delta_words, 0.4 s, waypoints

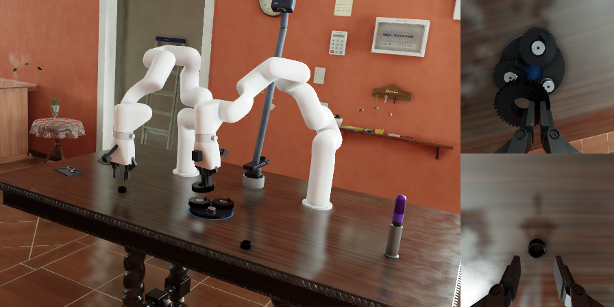R -392 571 1886, 0 100 0, -88 0 48, 48. L -43 511 1708, 10 99 5, 73 -4 -68, 8. Camera 649, 2 23 97, 100 -9 0

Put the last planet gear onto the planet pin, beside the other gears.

R right 0 tipaway 0 open 1 L right 21 down 12 near 27 tipnear 1 cw 31 tipleft 5 close 8
